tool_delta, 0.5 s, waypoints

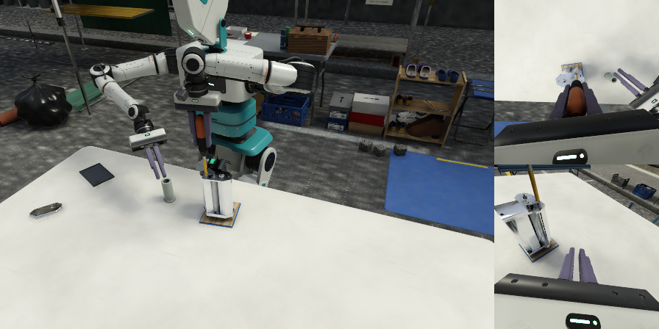R -325 722 966, 37 60 -71, -89 0 -46, 12. L -152 552 909, -1 100 1, -98 -1 20, 29. Base. Camera 887, -1 58 82, 100 2 0

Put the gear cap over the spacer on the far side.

R500500500 L500499473500500500490 B500500500
